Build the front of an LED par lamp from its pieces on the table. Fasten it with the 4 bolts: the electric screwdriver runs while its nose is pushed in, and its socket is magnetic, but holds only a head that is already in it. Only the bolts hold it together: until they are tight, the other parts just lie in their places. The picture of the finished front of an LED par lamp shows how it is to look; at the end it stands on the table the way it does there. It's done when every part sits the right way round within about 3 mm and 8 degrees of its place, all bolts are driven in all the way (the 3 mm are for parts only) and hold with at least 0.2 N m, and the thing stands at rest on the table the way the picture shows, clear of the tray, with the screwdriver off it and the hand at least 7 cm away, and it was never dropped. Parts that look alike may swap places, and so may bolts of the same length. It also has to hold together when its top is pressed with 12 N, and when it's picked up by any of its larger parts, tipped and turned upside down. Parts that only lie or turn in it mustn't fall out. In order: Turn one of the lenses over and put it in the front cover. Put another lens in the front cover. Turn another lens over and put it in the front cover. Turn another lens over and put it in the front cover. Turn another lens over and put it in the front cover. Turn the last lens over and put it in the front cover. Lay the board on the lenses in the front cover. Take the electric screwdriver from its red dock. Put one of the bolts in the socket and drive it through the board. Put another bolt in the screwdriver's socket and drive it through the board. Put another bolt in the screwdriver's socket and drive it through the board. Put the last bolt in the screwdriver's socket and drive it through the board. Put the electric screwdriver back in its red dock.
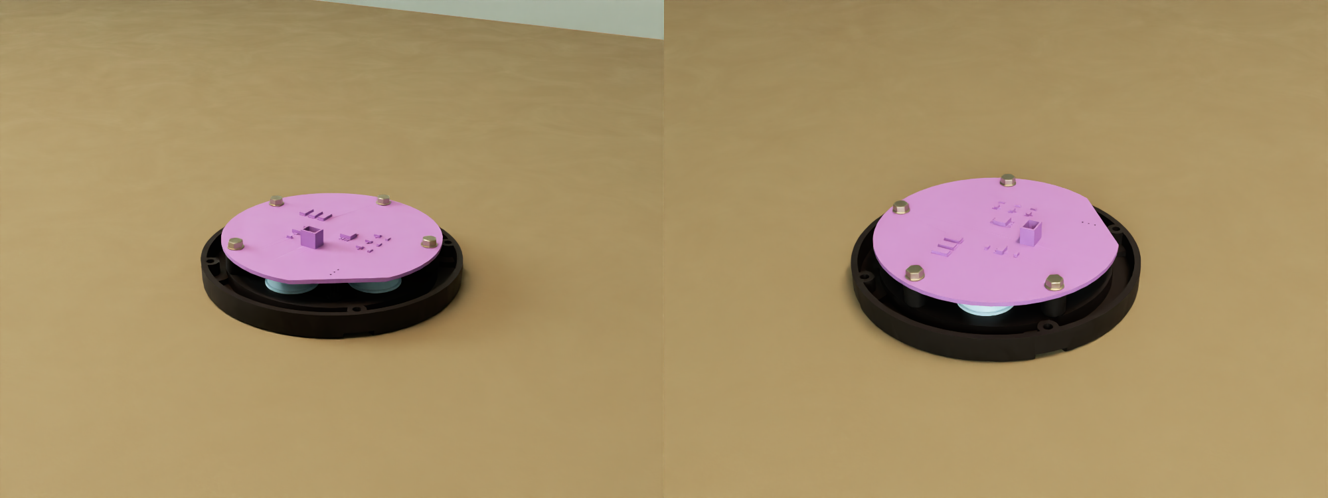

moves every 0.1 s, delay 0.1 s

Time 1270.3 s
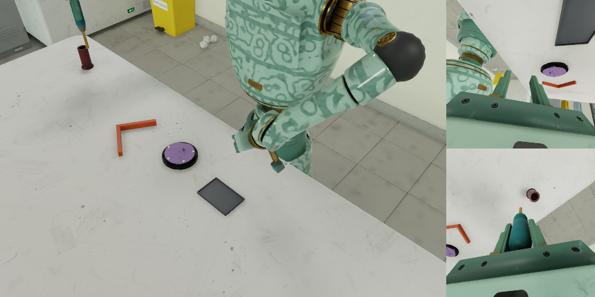C545 R369659579501600499469501595033e431617614 L515686445476577560407500463040e582596411

R484499519
R490499512
R495499507
hold
hold
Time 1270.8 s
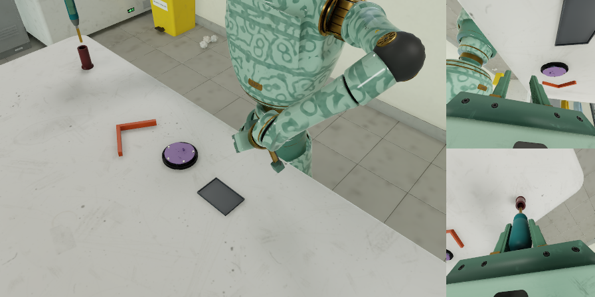C545 R363659587501600500468501595033e430617612 L515686445476576560407500463040e582596411

hold
hold
R500498500
R500498500500500501500
hold
hold
